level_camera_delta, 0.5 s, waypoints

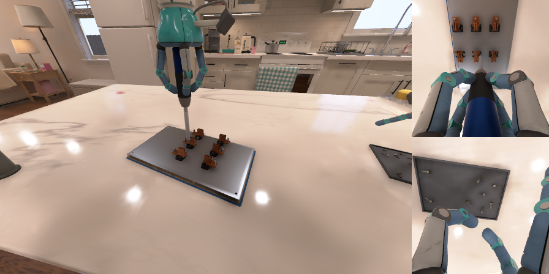R 550 205 271, -1 100 0, 93 1 37, 13, tips 0 -13 111, 96 0 109, 0 13 111, -95 0 110. L -47 78 308, 0 100 0, 33 0 -94, 23, tips 0 19 121, 18 0 121, 0 -18 121, -19 0 122. Base. Camera 261, 0 56 83, 100 0 0

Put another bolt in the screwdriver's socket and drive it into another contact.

R504506500500500500501t500500500i500500500m500500500r498500498 L500499500500500500485t500472481i462499469m499539465r539499466 B500500500
